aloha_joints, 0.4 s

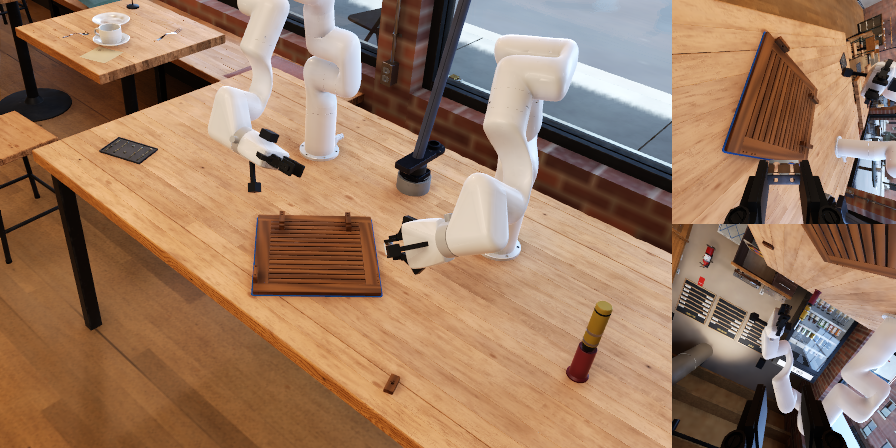R joints 9 11 -8 139 91 91 0, 441 -76 223, 0 100 0, -87 -1 -50, 31. L joints 58 7 -78 131 56 82 116, 456 279 189, 0 -80 -60, -28 -58 77, 27. Camera 1456 942 1137, -61 -52 -60, -68 73 6
[1.018, 0.122, -1.369, 2.294, 0.969, 1.427, 2.021, 0.30, 0.163, 0.184, -0.147, 2.434, 1.595, 1.582, 0.005, 0.34]

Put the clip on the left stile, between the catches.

[0.941, 0.229, -1.175, 2.390, 1.355, 1.645, 1.749, 0.21, 0.237, 0.219, -0.072, 2.417, 1.723, 1.498, -0.020, 0.34]
